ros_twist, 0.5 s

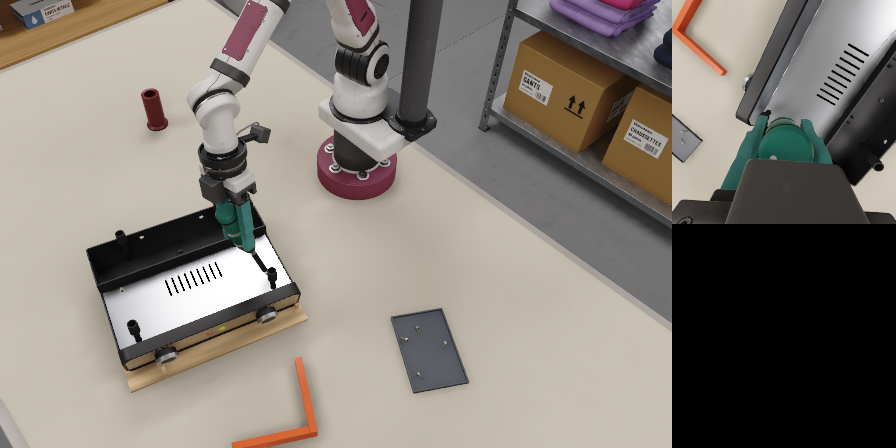R 373 114 181, 6 15 -99, 14 -98 -14, 35. Camera 692 695 970, -44 -48 -76, -75 66 1

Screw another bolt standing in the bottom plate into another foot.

twist: {linear: {x: -0.006, y: 0.001, z: -0.011}, angular: {x: 0.00, y: 0.00, z: 0.00}}
gripper: {position: 0.000}
